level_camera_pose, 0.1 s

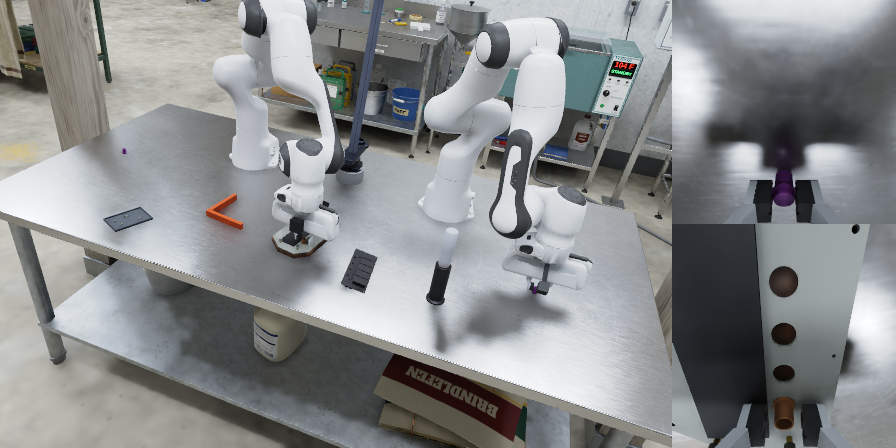R -22 812 1179, 0 100 -1, 85 -1 -52, 23. L 601 818 1036, 0 100 0, -93 0 36, 15. Camera 842, 5 54 84, 100 -8 0
R494703545500600499585499448023 L650705509500600500407500536015

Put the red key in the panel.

R494703545500600499585499448022 L650701509500600500407500536000
